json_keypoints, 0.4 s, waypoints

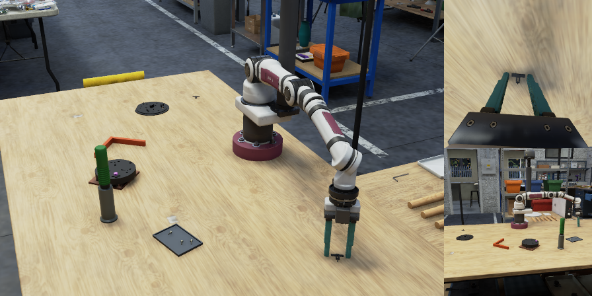R 81 597 773, 7 10 -99, -85 52 0, 40. Camera 764 1471 1605, -35 -82 -45, -92 40 -1
{"arm": {"points": [72.5, 584.1, 892.1, 106.3, 580.9, 773.1, 55.1, 612.3, 772.9]}}

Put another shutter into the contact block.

{"arm": {"points": [72.8, 585.0, 891.1, 89.7, 592.2, 772.1, 72.6, 602.7, 772.0]}}
